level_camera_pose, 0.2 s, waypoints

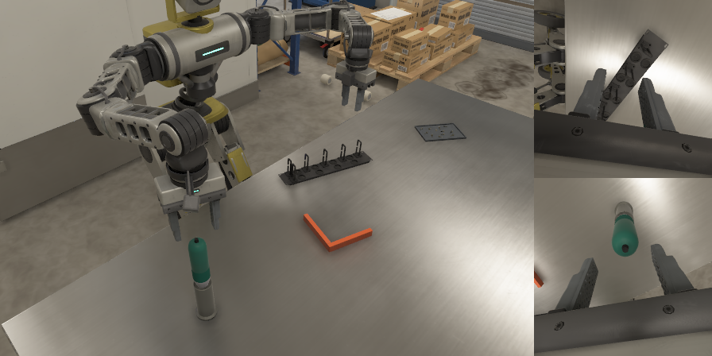R -132 575 579, 0 100 0, -91 0 -41, 62. L 258 651 1188, 0 100 -1, 70 0 -72, 39. Base. Camera 1590, 0 62 78, 100 0 0
R467644395500600500409500459062 L565663547500600499570500428039 B500500500

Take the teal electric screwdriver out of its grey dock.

R467647394500600500409500459056
